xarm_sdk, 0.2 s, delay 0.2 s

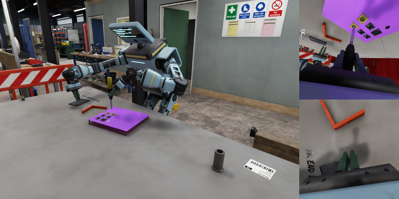R 634 -197 66, -7 39 -92, 97 25 3, 9. L 564 173 171, 49 -53 -69, 73 68 0, 30. Base. Camera 1184 1174 523, -66 -68 -32, -71 70 0
right.set_servo_cartesian([633.9, -197.3, 66.5, 178.3, -23.1, 105.1])
right.set_gripper_position(73)
left.set_servo_cartesian([563.6, 173.1, 170.8, -179.8, 46.3, 133.0])
left.set_gripper_position(231)
base.move(0.0, 0.0, 0.0)

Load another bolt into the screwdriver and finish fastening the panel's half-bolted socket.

right.set_servo_cartesian([638.3, -246.7, 51.3, 179.8, -1.8, 107.4])
right.set_gripper_position(75)
left.set_servo_cartesian([555.4, 206.1, 158.3, -179.7, 46.0, 137.2])
left.set_gripper_position(2)
base.move(-0.1, 0.1, 0.0)
